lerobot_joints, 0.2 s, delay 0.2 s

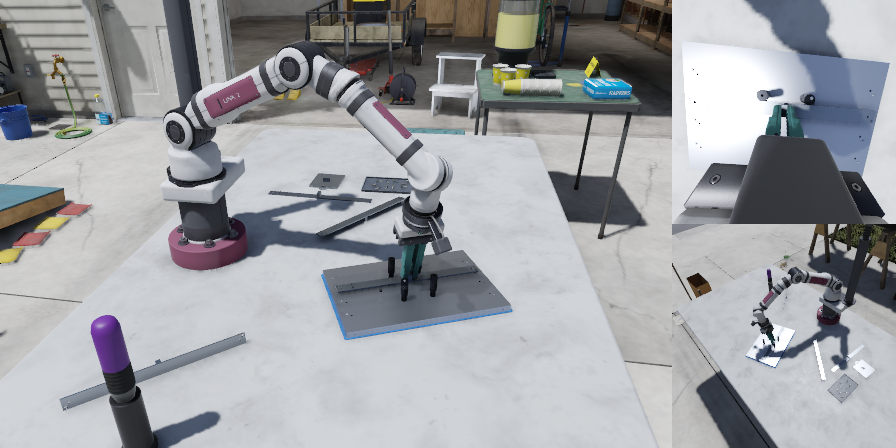R joints 16 57 73 -7 73 -158, 454 -77 797, -12 25 -96, 91 41 -1, 7. Camera 501 -946 1355, -19 87 -46, 98 20 -3
{"j1.pos": 16.0, "j2.pos": 57.4, "j3.pos": 72.5, "j4.pos": -6.6, "j5.pos": 72.8, "j6.pos": -158.2, "grip.pos": 9}

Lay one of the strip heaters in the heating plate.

{"j1.pos": 16.1, "j2.pos": 57.8, "j3.pos": 72.3, "j4.pos": -6.5, "j5.pos": 72.4, "j6.pos": -158.3, "grip.pos": 0}
